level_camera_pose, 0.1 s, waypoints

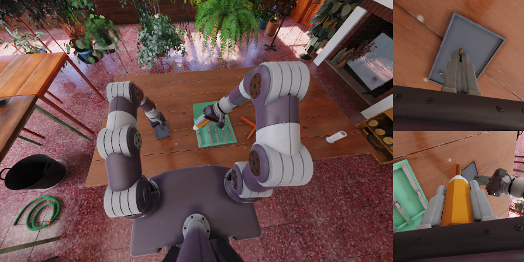R 20 578 374, -64 77 -7, -76 -64 -9, 35. L -239 774 471, 10 99 1, -82 9 -56, 2. Base. Camera 1590, 0 87 50, 100 0 0
R505645343436577493424436491035 L440694368510599501418509444002 B500500500

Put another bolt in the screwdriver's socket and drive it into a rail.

R505644343436577493424436491025 L450693354533594503454519413000
